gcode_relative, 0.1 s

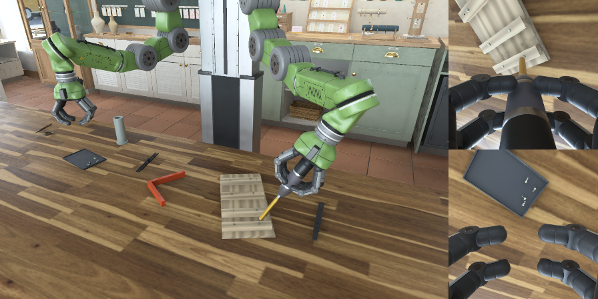R 492 -301 171, 0 0 -100, -42 91 0, 26, tips 18 -21 130, 18 21 131, -18 21 131, -18 -21 130. L 538 456 154, 12 -45 -88, 11 89 -44, 11, tips 19 15 130, 18 -13 130, -18 -11 130, -18 14 131. Base. Camera 1195 603 589, -80 -39 -46, -43 90 -1

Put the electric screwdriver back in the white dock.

T1 G91 G1 X0.0 Y0.0 Z0.0 A0.0 B0.0 C0.0 S26.4
T2 G91 G1 X0.0 Y0.2 Z3.1 A0.0 B0.0 C0.0 S0.0
